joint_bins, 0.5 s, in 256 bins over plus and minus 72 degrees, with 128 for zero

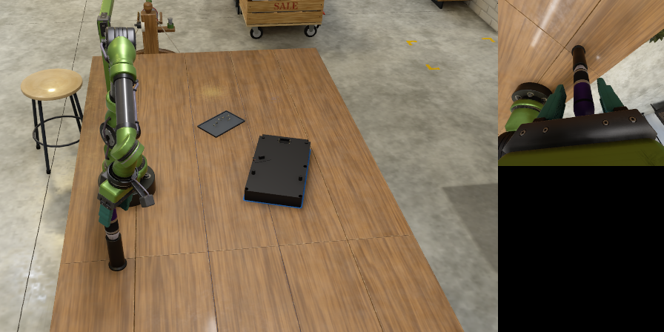R joints 49 9 -37 110 -34 87 109, -7 -317 951, -24 17 -96, -60 -80 1, 60. Camera 143 -1389 1902, 13 78 -61, 99 -14 3

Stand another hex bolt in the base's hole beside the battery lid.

115 130 136 110 123 149 128 53
